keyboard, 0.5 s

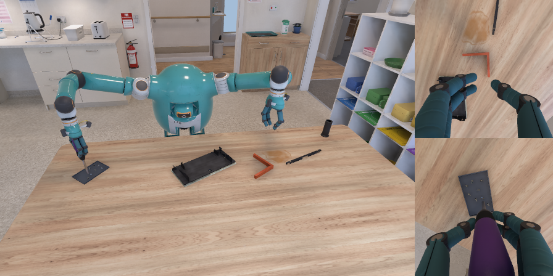R -587 676 911, 1 100 -5, 76 -4 -64, 24, tips 0 -20 144, 12 22 146, -12 20 146. L 294 563 969, 0 100 0, 53 0 -85, 24, tips 0 21 145, 12 -20 147, -12 -20 147. Base. Camera 1586, 0 55 84, 100 0 0

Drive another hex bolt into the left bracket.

R> d4 f3 w3 x15 thumb 0 -1 1
